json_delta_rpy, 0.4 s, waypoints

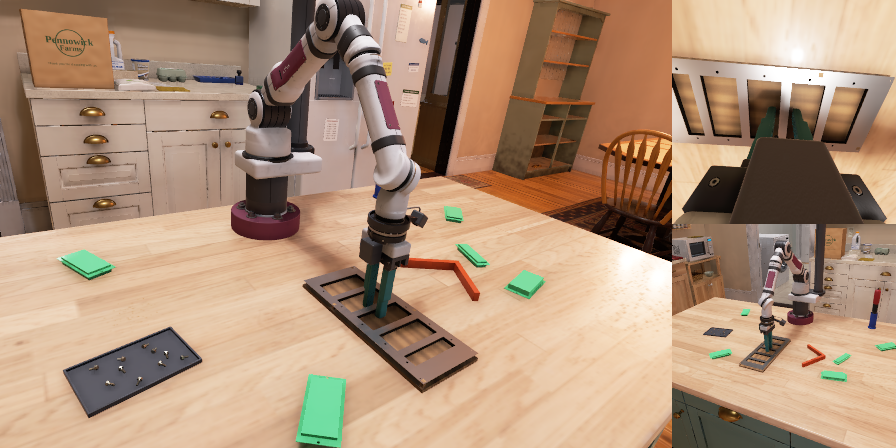R 422 1 18, -1 0 -100, -100 0 1, 24. Camera 863 -447 431, -73 56 -39, 58 81 9

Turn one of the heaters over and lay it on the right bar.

{"arm": {"position": {"x": 0.2, "y": -0.4, "z": 10.7}, "rotation": {"roll": 0.0, "pitch": 0.0, "yaw": -0.1}, "grip": 0.29}}
